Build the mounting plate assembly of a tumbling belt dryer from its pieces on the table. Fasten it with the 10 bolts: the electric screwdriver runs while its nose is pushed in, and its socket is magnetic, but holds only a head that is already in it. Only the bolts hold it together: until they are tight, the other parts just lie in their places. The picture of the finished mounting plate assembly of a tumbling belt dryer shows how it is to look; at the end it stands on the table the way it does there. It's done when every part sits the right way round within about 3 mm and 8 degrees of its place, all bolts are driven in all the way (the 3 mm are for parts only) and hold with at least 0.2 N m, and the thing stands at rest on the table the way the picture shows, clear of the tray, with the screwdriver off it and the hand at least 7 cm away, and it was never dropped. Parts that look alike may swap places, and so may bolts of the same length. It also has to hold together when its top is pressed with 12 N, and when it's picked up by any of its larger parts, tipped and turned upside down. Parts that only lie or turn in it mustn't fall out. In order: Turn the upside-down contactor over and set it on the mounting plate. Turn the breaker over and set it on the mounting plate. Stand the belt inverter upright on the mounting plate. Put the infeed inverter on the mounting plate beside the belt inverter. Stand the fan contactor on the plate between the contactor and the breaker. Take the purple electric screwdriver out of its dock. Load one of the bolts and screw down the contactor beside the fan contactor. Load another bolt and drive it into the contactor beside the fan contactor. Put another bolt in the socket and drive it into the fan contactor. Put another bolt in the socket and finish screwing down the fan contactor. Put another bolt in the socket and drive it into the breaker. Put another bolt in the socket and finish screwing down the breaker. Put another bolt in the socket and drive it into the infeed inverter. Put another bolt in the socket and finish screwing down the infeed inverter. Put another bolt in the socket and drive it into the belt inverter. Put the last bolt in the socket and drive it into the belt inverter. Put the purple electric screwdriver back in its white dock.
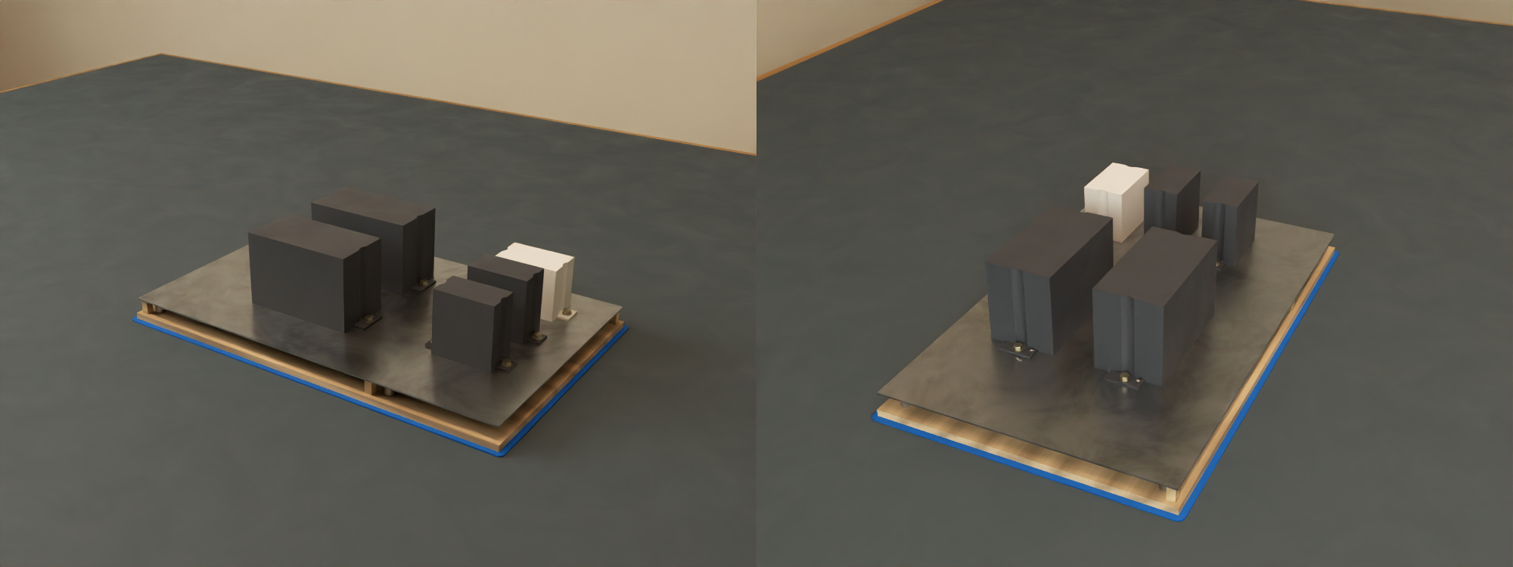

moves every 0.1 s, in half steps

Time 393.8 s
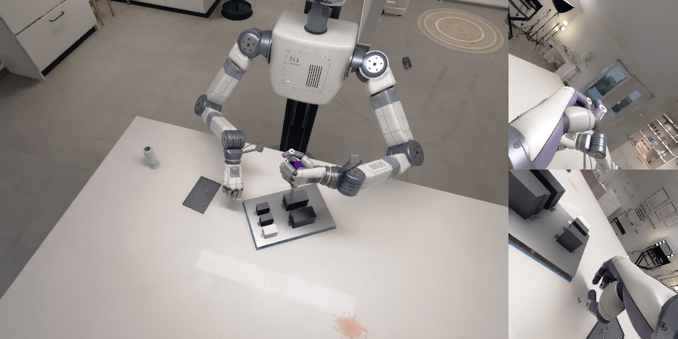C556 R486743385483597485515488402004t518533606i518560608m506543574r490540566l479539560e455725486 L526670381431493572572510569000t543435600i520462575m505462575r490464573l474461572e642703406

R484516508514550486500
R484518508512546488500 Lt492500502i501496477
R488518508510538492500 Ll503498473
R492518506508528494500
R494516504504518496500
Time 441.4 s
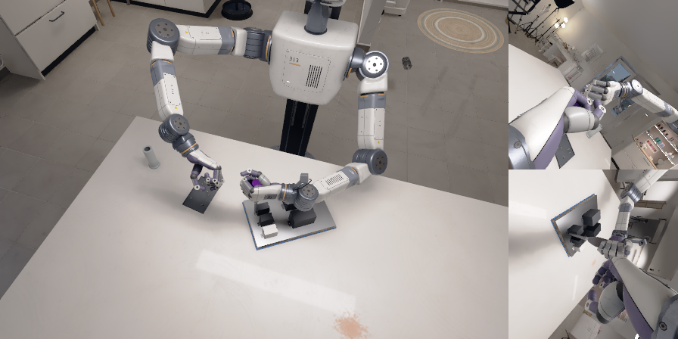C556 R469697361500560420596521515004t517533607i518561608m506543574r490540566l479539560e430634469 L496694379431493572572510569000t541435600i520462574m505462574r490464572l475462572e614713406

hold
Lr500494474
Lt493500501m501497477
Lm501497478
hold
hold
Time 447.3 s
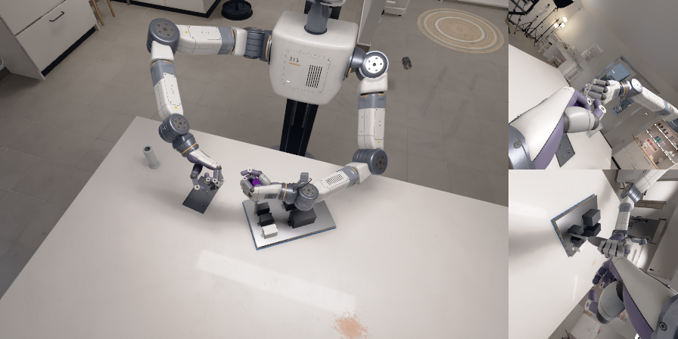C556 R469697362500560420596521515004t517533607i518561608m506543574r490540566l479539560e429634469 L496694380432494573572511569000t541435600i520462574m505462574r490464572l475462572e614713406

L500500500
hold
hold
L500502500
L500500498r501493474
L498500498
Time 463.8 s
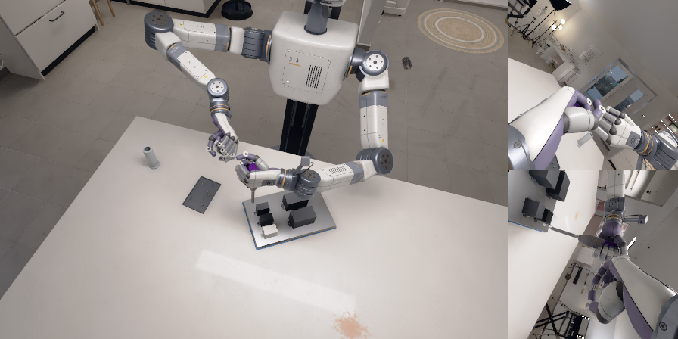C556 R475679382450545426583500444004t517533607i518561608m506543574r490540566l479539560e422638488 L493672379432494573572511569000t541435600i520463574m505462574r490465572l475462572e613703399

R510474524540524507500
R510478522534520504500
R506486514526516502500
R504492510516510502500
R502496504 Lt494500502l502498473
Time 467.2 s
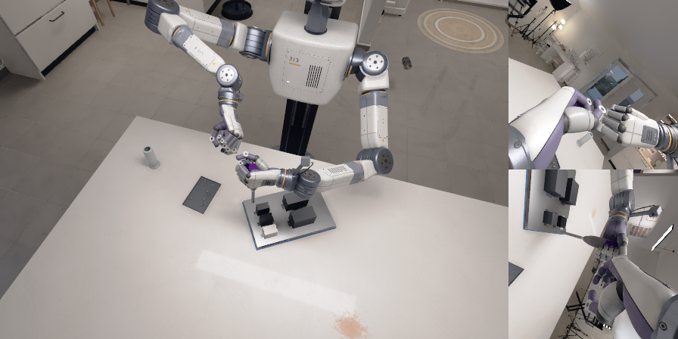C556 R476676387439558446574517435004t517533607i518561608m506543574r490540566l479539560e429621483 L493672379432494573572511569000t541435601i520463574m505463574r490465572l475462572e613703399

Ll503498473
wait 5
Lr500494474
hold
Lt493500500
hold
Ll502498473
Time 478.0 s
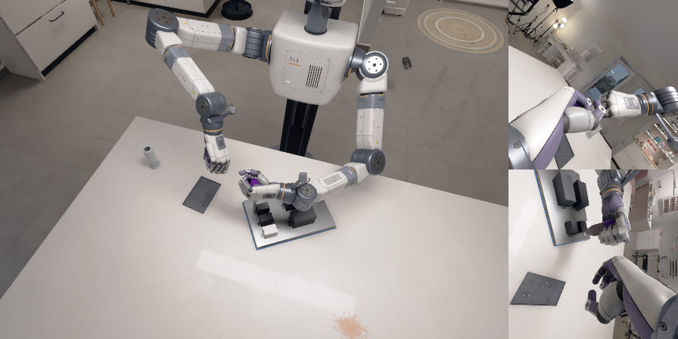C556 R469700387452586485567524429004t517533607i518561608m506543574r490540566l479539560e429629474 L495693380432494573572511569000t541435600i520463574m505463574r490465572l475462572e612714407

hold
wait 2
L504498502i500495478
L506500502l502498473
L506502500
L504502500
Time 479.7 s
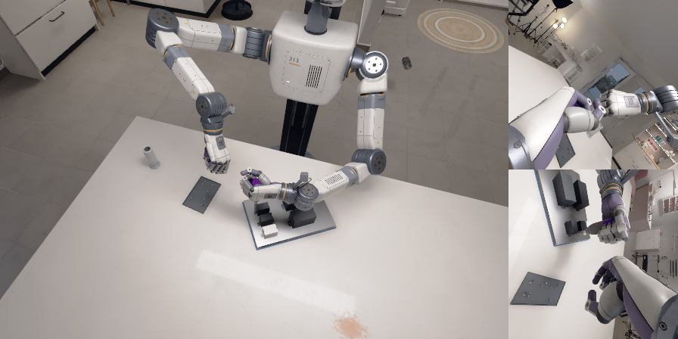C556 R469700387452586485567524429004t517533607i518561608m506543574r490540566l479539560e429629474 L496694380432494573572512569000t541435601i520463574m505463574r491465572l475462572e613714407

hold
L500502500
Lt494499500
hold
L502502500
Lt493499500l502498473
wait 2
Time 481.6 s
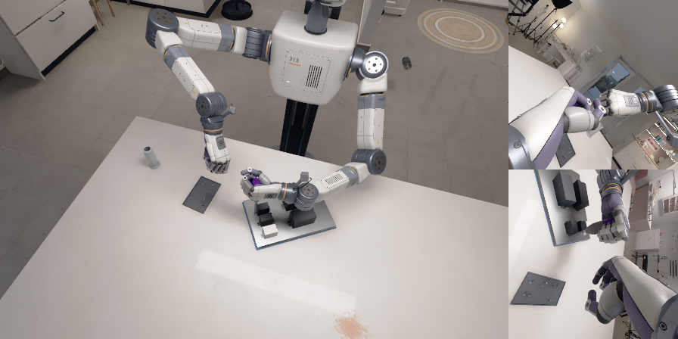C556 R469700387452586485567524429004t517533607i518561608m506543574r490540566l479539560e429629474 L496694380432495573572512568000t541435601i520463574m505463574r490465572l475462572e614714407

hold
hold
hold
hold
hold
hold
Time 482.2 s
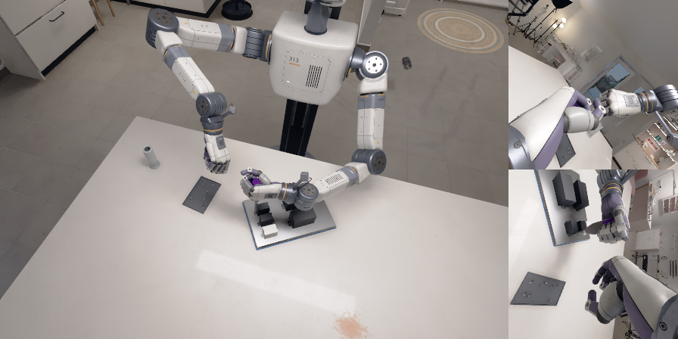C556 R469700387452586485567524429004t517533607i518561608m506543574r490540566l479539560e429629474 L496694380432495573572512568000t541435601i520463574m505463574r490465572l475462572e614714407

Ll502498473
L500500500i500495478
L500498500
hold
hold
L500500500i501495478r501493474
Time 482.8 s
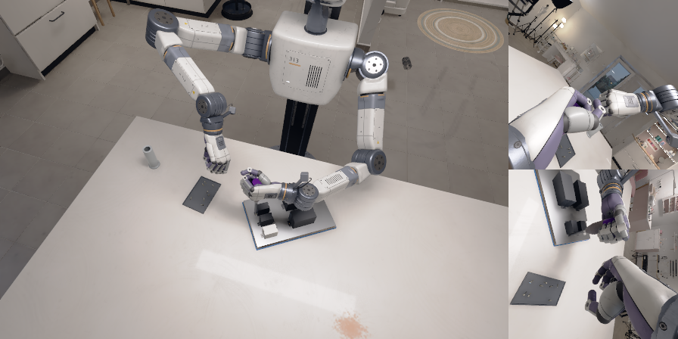C556 R469700387452586485567524429004t517533607i518561608m506543574r490540566l479539560e429629474 L496694380432495573572512568000t541435600i520463574m505463574r490465572l475462572e614714407

hold
L500498500
hold
hold
hold
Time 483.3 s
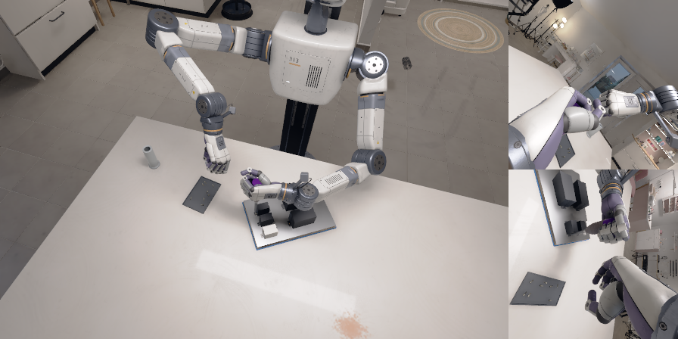C556 R469700387452586485567524429004t517533607i518561608m506543574r490540566l479539560e429629474 L496694380432494573572511569000t541435600i520463574m505463574r491465572l475462572e614714407

hold
Ll503498473
hold
hold
hold
hold
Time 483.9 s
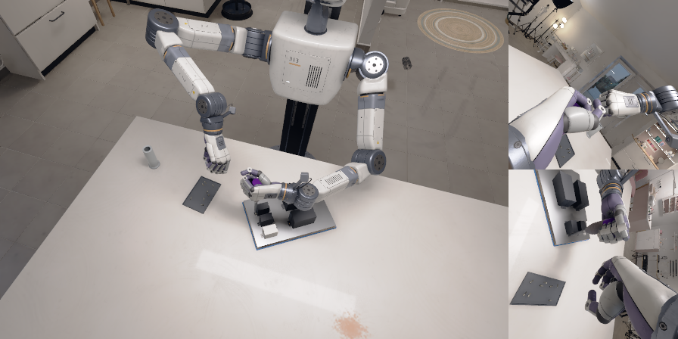C556 R469700387452586485567524429004t517533607i518561608m506543574r490540566l479539560e429629474 L496694380432494573572511569000t541435600i520463574m505463574r491465572l475462572e613715407

hold
hold
hold
hold
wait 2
Ll502498473
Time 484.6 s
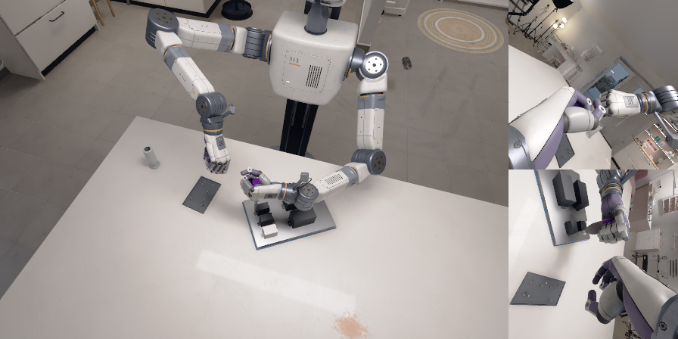C556 R469700387452586485567524429004t517533607i518561608m506543574r490540566l479539560e429629474 L496694380432494573572511569000t541435600i520463574m505463574r491465572l475462572e613715407

Li502495478r500494474
hold
hold
Li501495478
hold
hold
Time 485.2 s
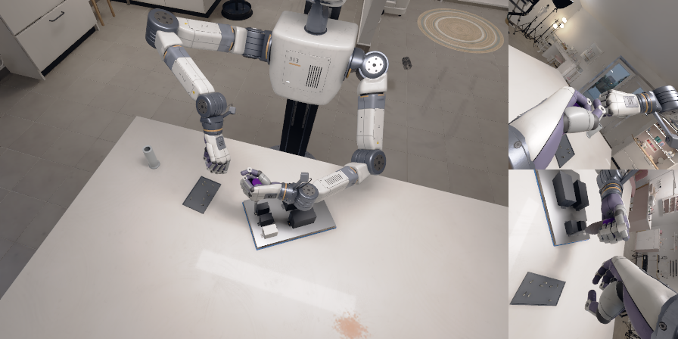C556 R469700387452586485567524429004t517533607i518561608m506543574r490540566l479539560e429629474 L496694380432494573572512569000t541435600i520463574m505463574r490465572l475462572e613715407

hold
hold
hold
Ll503498473
hold
hold
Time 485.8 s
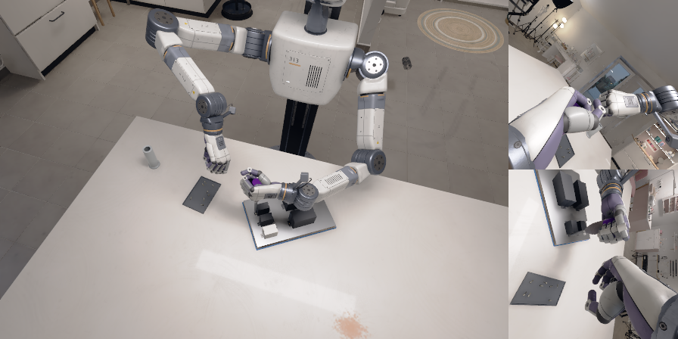C556 R469700387452586485567524429004t517533607i518561608m506543574r490540566l479539560e429629474 L496694380432494573572511569000t541435600i520463574m505463574r490465572l475462572e613715407

hold
hold
hold
hold
L498498502
Li500495478
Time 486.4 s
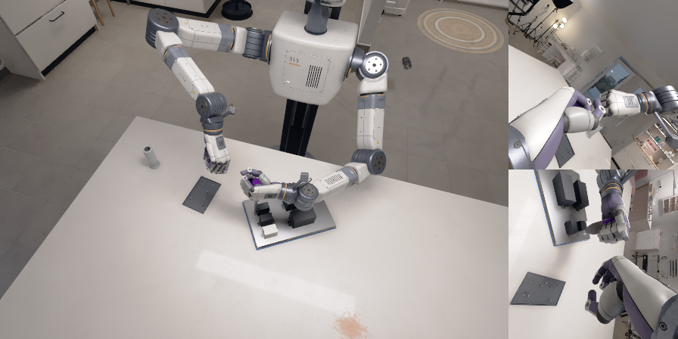C556 R469700387452586485567524429004t517533607i518561608m506543574r490540566l479539560e429629474 L496694380432494573572511569000t541435600i520463574m505463574r490465572l475462572e613715407

hold
L498500500
L498502500l502498473
L500504500i501495478
L500504500r501493474
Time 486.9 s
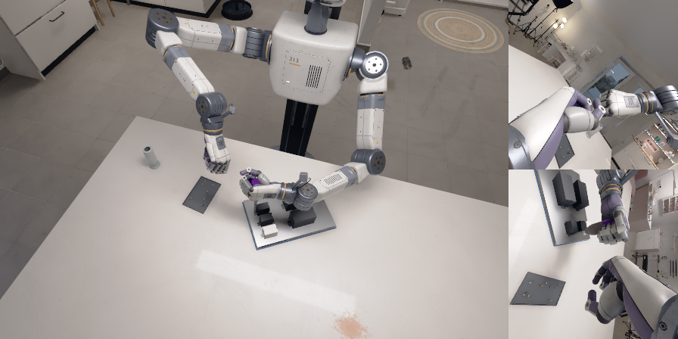C556 R469700387452586485567524429004t517533607i518561608m506543574r490540566l479539560e429629474 L496694380432494573572511569000t541435600i520463574m505463574r490465572l475462572e613715407

L500506500
L500508500
L500508498
L500500500
L502500500
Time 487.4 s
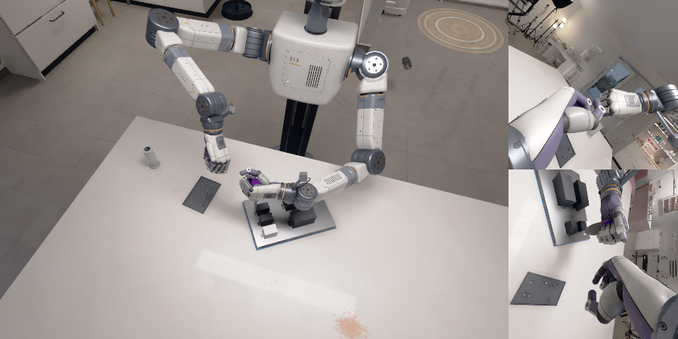C556 R469700387452586485567524429004t517533607i518561608m506543574r490540566l479539560e429629474 L495694381432495573572512569000t541434600i520463574m505463574r491465572l475462572e613715407

hold
Lt493500501
Lr500493476l503498473
Lr500493474
Lr500493476
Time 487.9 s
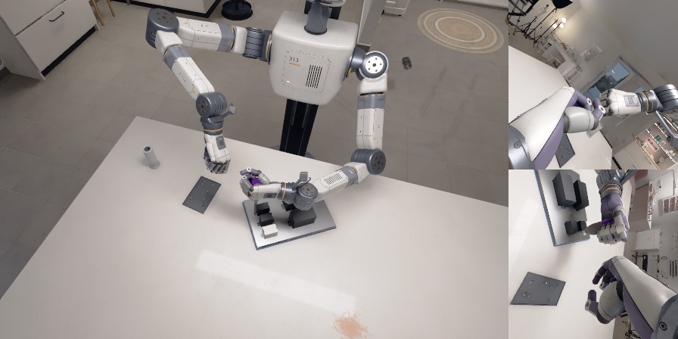C556 R469700387452586485567524429004t517533607i518561608m506543574r490540566l479539560e429629474 L496694381432495573572512568000t540434600i520463574m505463574r490465572l475462572e613715407

Lt494500502i501495478r500493474
Lr500493476
L502504500r500493474
Lt494500501r500493476
Lr500493474
hold
Lr500493476
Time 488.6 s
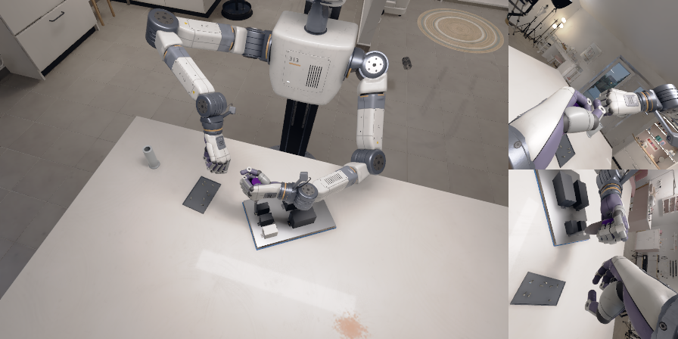C556 R469700387452586485567524429004t517533607i518561608m506543574r490540566l479539560e429629474 L496694381432495573572512568000t540435601i520463574m505463574r491465572l475462572e613715407

Lr501493474
hold
Lr500493476l502498473
Lr500493474
Lr500493476
hold
Lr500493474
hold
Lr500493476
Lr500493474
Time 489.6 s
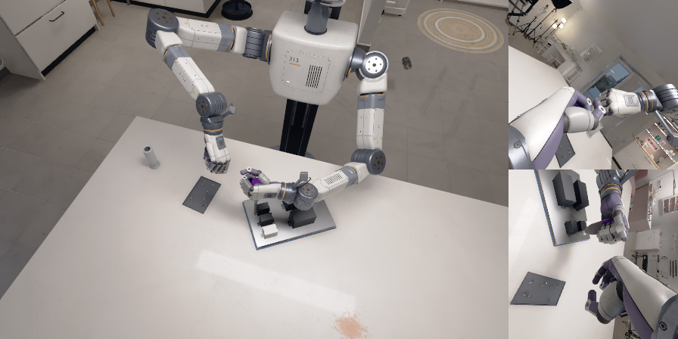C556 R469700387452586485567524429004t517533607i518561608m506543574r490540566l479539560e429629474 L496694381432495573572512568000t540435601i520463574m505463574r490465572l475462572e613715407

Ll503498473
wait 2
Lr500493476
Lr501493474
hold
L500502498r500493476
Lr500493474
L500500498
Lr500493476
L500498500r500493474
hold
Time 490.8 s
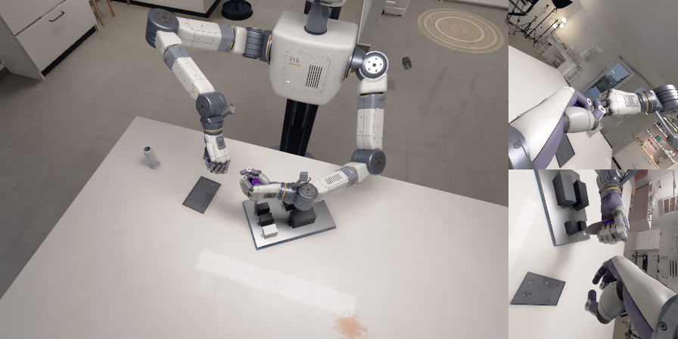C556 R469700387452586485567524429004t517533607i518561608m506543574r490540566l479539560e429629474 L496694381432495573572512568000t540435601i520463574m505463574r490465572l475462572e613715407

L500496500r500493476l502498473
Lr501493474
hold
Lm500496478r500493476
Lr500493474
hold
Lr500493476
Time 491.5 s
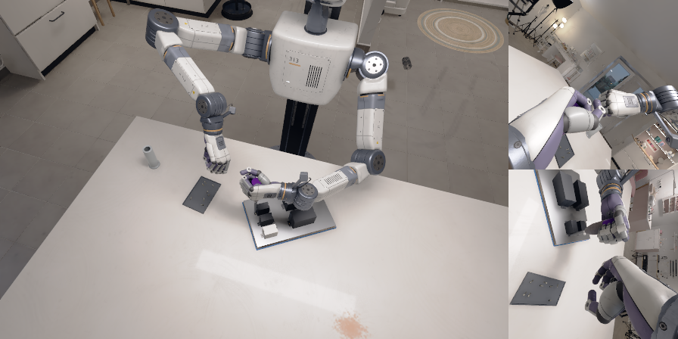C556 R469700387452586485567524429004t517533607i518561608m506543574r490540566l479539560e429629474 L496694380432494573572512569000t540435601i520463574m505463574r490465572l475462572e613715407

Lr500493474
Li502495478
Lr500493476
Lm501496478l503498473
L500498500500498498500i501495478
Lr501493474
hold
Lr501493476
hold
Lt494501501r500493476
Lr500493474
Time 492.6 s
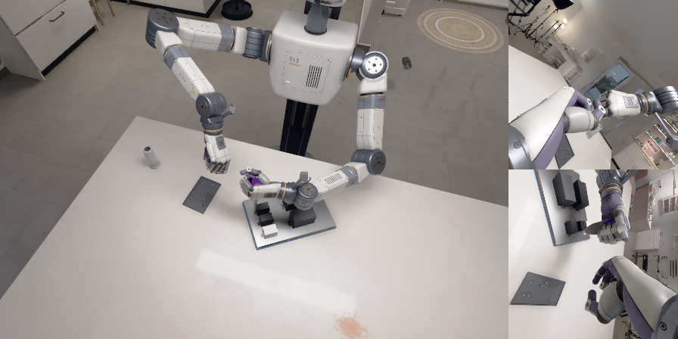C556 R469700387452586485567524429004t517533607i518561608m506543574r490540566l479539560e429629474 L496694380431494572571511569000t540435601i520463574m505463574r491465572l475462572e613715407

hold
Lr500493476
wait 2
Lr500493474
hold
Lr500493476
Lt495501502
hold
Lr500493474
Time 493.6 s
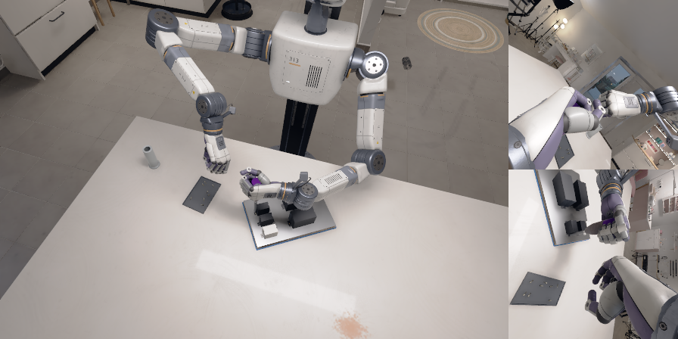C556 R469700387452586485567524429004t517533607i518561608m506543574r490540566l479539560e429629474 L496694380431494572571511569000t540435600i520463574m505463574r490465572l475462572e613715407

hold
Li500495478r500493476
Lr500493474
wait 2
Lt494500502i501495478
Lr500493476
Lr500493474
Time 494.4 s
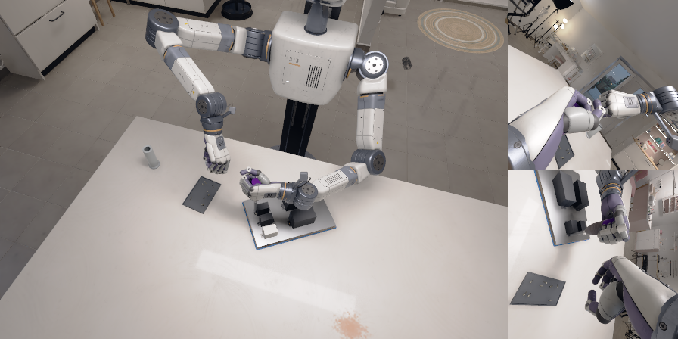C556 R469700387452586485567524429004t517533607i518561608m506543574r490540566l479539560e429629474 L496694380431494572571511569000t540435601i520463574m505463574r490465572l475462572e613715407

Lr500493476
L500498500
L498498498r500493474l502498473
L498500496
Lr500493476l503499474
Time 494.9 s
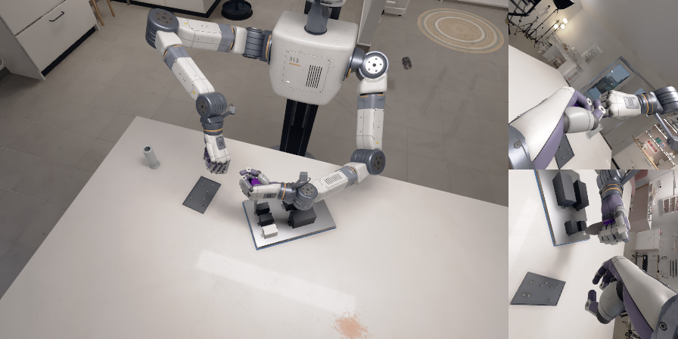C556 R469700387452586485567524429004t517533607i518561608m506543574r490540566l479539560e429629474 L495694380431494572571511569000t540435601i520463574m505463574r490466572l475462572e613715407

L500502500r500493474
Lr500492476
L500502500r501493474
L500504500r500492476
L500506500r500493474
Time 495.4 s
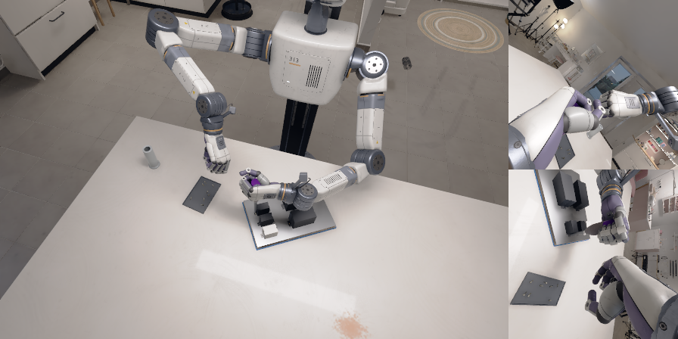C556 R469700387452586485567524429004t517533607i518561608m506543574r490540566l479539560e429629474 L495694380431494572571511569000t540435601i520463574m505463574r491466572l475462572e613715407

L500508500r500492476
Lt494500501i501495478r500493474
L498508498r500492476
L500500498500500498500r500493474
Lr500492476
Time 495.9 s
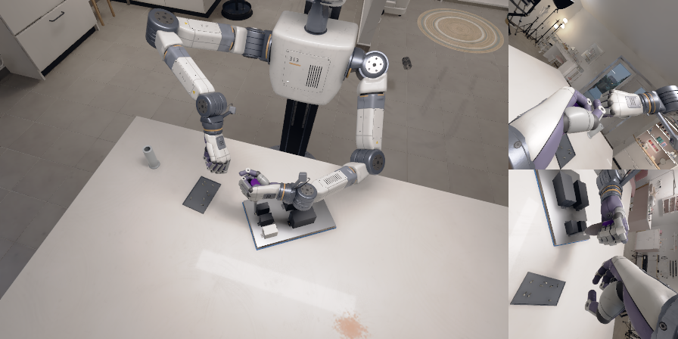C556 R469700387452586485567524429004t517533607i518561608m506543574r490540566l479539560e429629474 L495694380431495572572511569000t540435601i520463574m505463574r491466572l475462572e613714407

Lr500493474
Lr500492476
Lr500493474
L500500500r500492476
Lr500493474
Lr500492476
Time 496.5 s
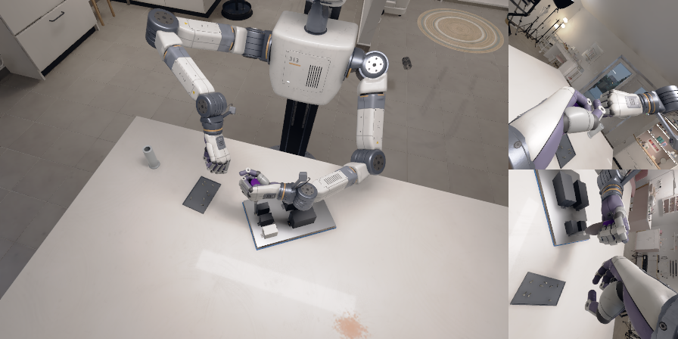C556 R469700387452586485567524429004t517533607i518561608m506543574r490540566l479539560e429629474 L495694380431495572572511569000t540435601i520463574m505463574r491466572l475462572e613714407

Lr500493474
Lr500492476
Lt494500500r500493474
Lr500492476
Lr500493474
Lr500492476
Lt494501502r500493474
Lr500492476
Lr500493474
Lt495501502r500492476
Lr500493474
Lt495501503r500492476
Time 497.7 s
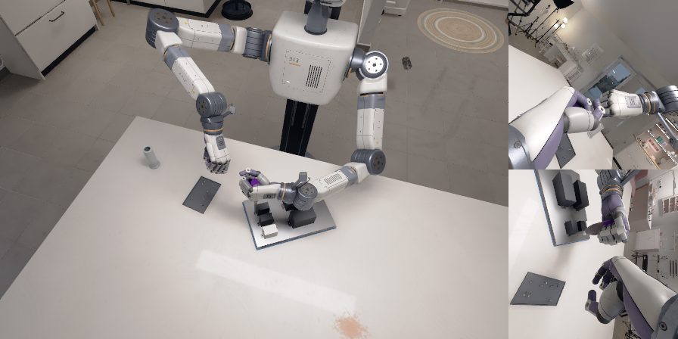C556 R469700387452586485567524429004t517533607i518561608m506543574r490540566l479539560e429629474 L495694380431495572572511569000t540435601i520463574m505463574r491466572l475462572e613714407

Lr500493474
Lr500492476
Lr500493474
Lr500492476
Lt494500501i502495478r500493474
Lr500492476
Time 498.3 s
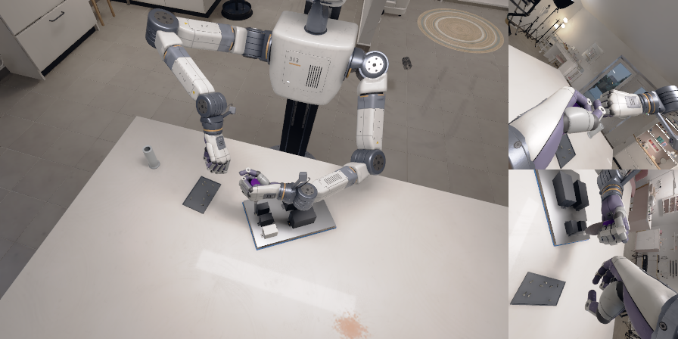C556 R469700387452586485567524429004t517533607i518561608m506543574r490540566l479539560e429629474 L495694380431495572572511569000t540435602i520463573m505463574r491466572l475462572e613714407

Lt494500500r500493474
Li501495478r500492476
Lt494500500r500493474
Lr500492476
Lr500493474
Lt495500502r500492476
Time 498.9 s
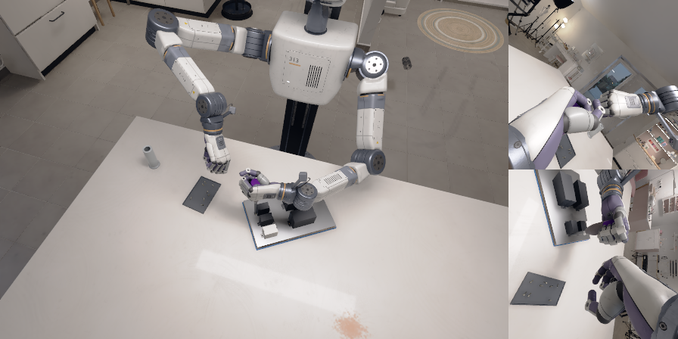C556 R469700387452586485567524429004t517533607i518561608m506543574r490540566l479539560e429629474 L495694380431495572572511569000t540434600i520463573m505463574r491466572l475462572e613714407

Lr500493474
Lr499492476
L500498500r500493474
L500494502r500492476
L500488502r500493474
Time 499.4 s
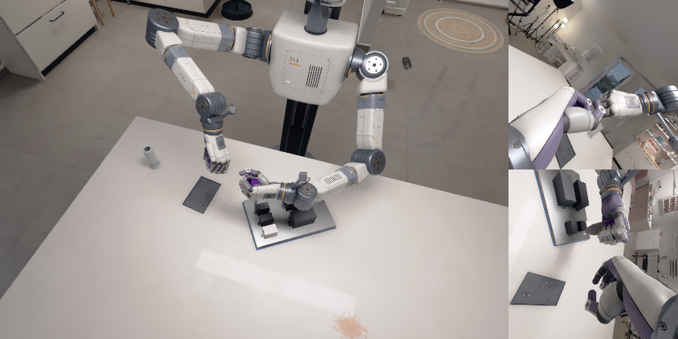C556 R469700387452586485567524429004t517533607i518561608m506543574r490540566l479539560e429629474 L495694380431495572572511569000t540435601i520463573m505463573r491466572l475463572e613714407

L500478500r500492476
L500468500r500493474
L498456500i500495478r499492476
L494440498r500492474
L494426500r500492476
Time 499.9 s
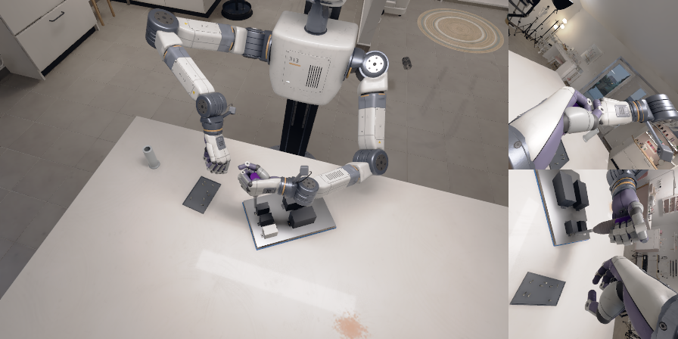C556 R469700387452586485567524429004t517533607i518561608m506543574r490540566l479539560e429629474 L494683380431494572571511569000t540435601i520463573m505463573r491466572l475463572e613711404

L494424506496500500500r500492474e504458470
L496436508r499492476
L498452506496498500500r500492474
L500472502i501495478r500492476
L500488500498500498500r500492474
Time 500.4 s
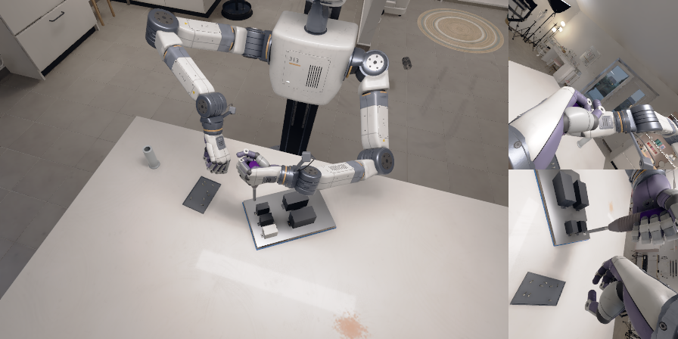C556 R469700387452586485567524429004t517533607i518561608m506543574r490540566l479539560e429629474 L493671381430495572571513569000t540435601i520463573m505463573r491466572l475463572e614703399

Lr499492476
Lr500492474
Lr500492476
Lr500492474
Lr499492476
Lr499492474l503498474
Lr500492476
Lr500492474
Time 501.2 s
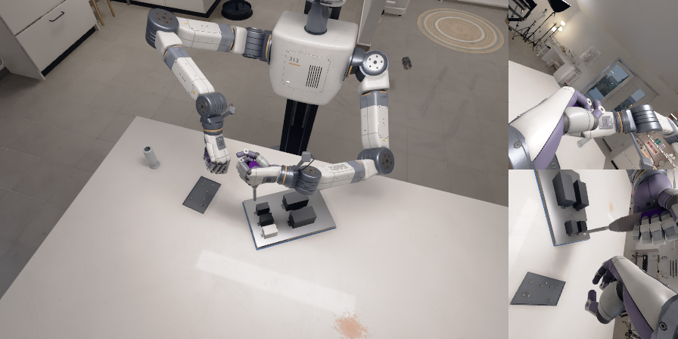C556 R469700387452586485567524429004t517533607i518561608m506543574r490540566l479539560e429629474 L493671381431496572571512569000t539435601i520463573m505463573r491466572l475463572e614703399

Lr500492476
Lt494501501r500492475
Lr500492476
Lr500492474
Lr499492476
Lr499492474
Lr499492476
Lr500492475
Lr500492476
Lt495500502r500492474
Lr500492476
Lr500492475
Lr500492476
Lt495500501r500492475
Lr499492476
Lr499492475
Lr499492476
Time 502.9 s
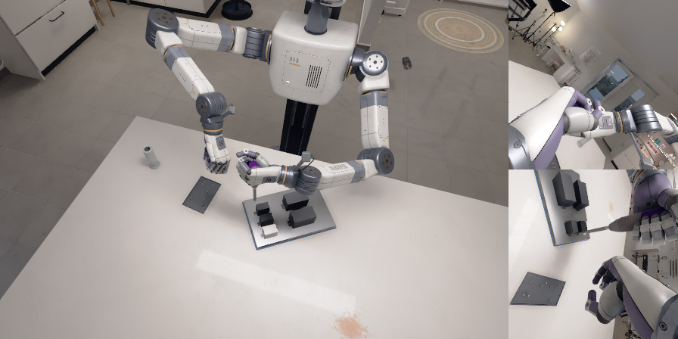C556 R469700387452586485567524429004t517533607i518561608m506543574r490540566l479539560e429629474 L493671381431496572571512569000t539435601i520463573m505463573r491466572l475463572e614703399

Lr500492475
Lr500492476
Lt495500500r500492475
Lr500492476
Lr500492475
Li502495478r500492476l503498475
Lr500492475
Lr499492476
Lr499492475
Lr499492476
Li501495478r500492475
Lt496500502r500492476
Lr500492475
Lr499492476
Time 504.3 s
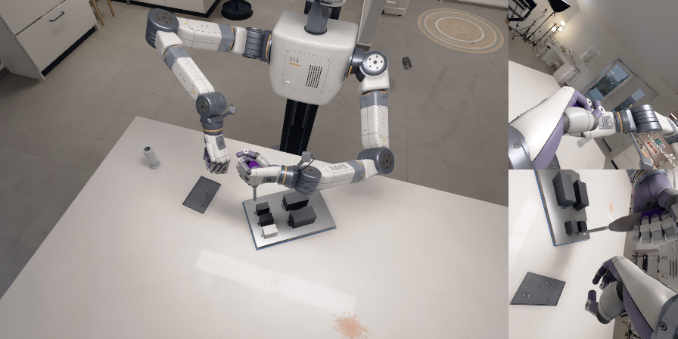C556 R469700387452586485567524429004t517533607i518561608m506543574r490540566l479539560e429629474 L493671381431496572571512569000t540435601i520463573m505463573r491466572l475463571e614703399

Li500495479r499492475l502498475
Lt495500501r499492476
Lr500492475
Lr500492476
R498500494500496498500 Lt495500500r500492475
R494498486502492494500 Lr499492476l503498475
